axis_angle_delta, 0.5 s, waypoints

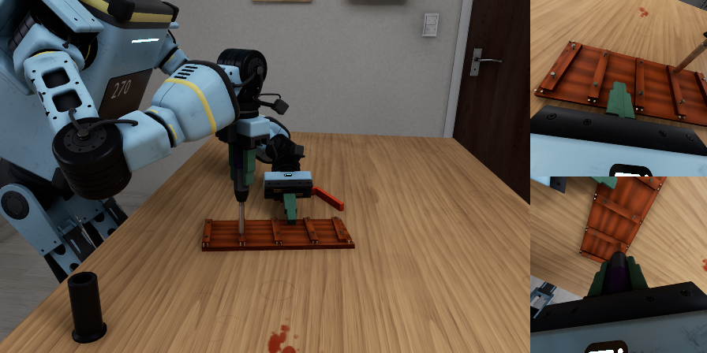R 436 -256 147, 0 1 -100, 75 -66 -1, 30. L 532 -165 23, 17 -85 -50, -98 -19 -1, 0. Base. Camera 581 -1079 431, -11 94 -32, 99 12 1

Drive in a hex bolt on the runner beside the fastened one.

right position: 0.3 -0.3 -0.6; rotation: -0.62 -0.58 -0.52 0.8; gripper: 0.0
left position: -0.1 0.3 -1.6; rotation: 0.91 0.41 -0.05 2.1; gripper: 0.0
base: 0.0 0.0 0.0
